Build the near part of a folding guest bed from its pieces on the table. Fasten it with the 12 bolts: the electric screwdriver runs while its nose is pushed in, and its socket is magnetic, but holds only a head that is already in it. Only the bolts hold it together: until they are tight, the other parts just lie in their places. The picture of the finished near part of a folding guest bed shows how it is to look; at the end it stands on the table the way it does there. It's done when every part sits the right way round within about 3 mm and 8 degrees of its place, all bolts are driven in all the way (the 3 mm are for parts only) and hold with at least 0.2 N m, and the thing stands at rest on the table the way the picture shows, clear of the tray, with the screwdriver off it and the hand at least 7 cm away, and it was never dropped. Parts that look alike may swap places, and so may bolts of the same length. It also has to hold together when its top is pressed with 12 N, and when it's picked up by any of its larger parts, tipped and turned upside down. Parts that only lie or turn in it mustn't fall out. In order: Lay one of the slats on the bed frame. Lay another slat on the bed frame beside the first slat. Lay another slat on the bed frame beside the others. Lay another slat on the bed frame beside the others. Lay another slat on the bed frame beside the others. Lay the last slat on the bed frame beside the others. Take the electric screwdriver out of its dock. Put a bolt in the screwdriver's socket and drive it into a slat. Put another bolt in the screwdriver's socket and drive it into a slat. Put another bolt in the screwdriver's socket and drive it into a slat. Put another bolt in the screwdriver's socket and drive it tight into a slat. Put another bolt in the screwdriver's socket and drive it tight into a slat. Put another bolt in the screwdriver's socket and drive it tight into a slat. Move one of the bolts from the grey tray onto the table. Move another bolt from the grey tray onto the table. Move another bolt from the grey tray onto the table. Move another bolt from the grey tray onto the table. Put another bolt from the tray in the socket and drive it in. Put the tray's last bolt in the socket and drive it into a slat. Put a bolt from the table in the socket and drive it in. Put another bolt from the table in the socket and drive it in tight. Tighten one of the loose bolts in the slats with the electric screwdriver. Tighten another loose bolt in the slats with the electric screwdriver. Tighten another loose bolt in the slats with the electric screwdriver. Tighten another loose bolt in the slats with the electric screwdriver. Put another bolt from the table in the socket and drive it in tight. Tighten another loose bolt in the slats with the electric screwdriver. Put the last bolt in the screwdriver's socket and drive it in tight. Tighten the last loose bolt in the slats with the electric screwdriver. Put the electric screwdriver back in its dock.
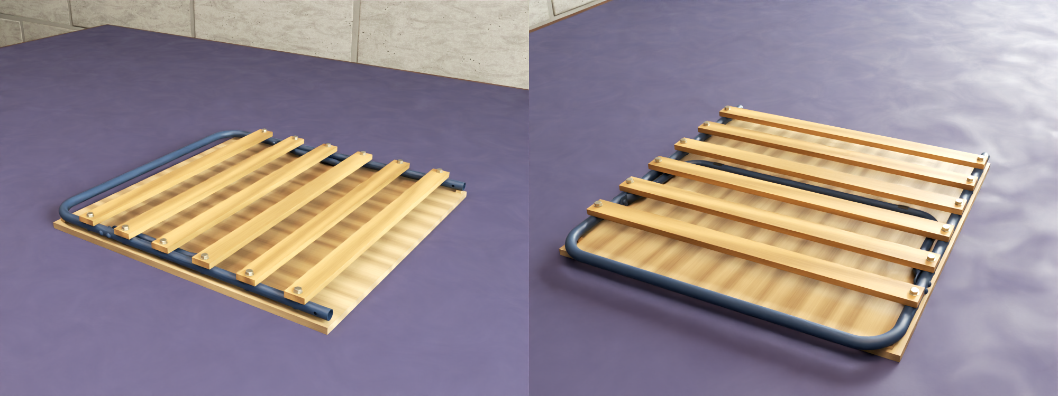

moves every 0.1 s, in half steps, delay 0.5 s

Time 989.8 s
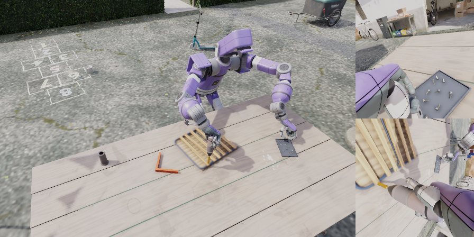C540 R542717442510565424579541545000t570593579i521545591m505541577r487544552e507701531 L670758501490595471406501535005t518467607i518439608m507456574r490460566e676685590

hold
R501500502
R501500502
R501502502
hold
